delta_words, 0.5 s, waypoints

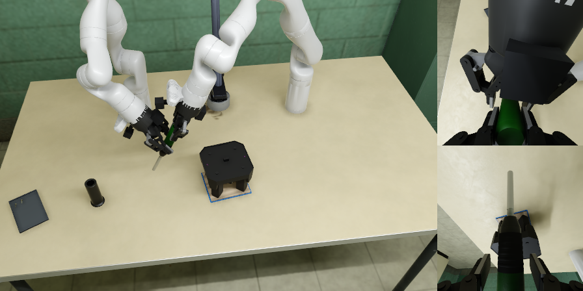R -164 889 848, 57 82 -4, 6 0 100, 55. L -139 838 847, -42 91 3, -10 -8 99, 31. Camera 1121, 0 73 68, 100 1 0

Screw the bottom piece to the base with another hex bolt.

R left 33 up 44 away 2 tipaway 0 L right 1 up 2 ccw 1 close 31
